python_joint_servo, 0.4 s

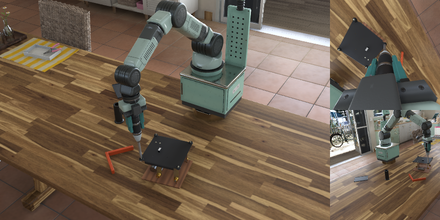R joints 4 43 4 77 3 59 -65, 583 -28 271, 3 10 -99, 88 -48 -2, 37. Camera 1577 808 1263, -67 -47 -58, -55 83 -4
arm.servo_j([0.074, 0.752, 0.068, 1.340, 0.061, 1.024, -1.131])
arm.gripper.move(0.037)

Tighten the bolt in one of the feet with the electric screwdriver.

arm.servo_j([0.074, 0.756, 0.068, 1.346, 0.060, 1.013, -1.130])
arm.gripper.move(0.027)
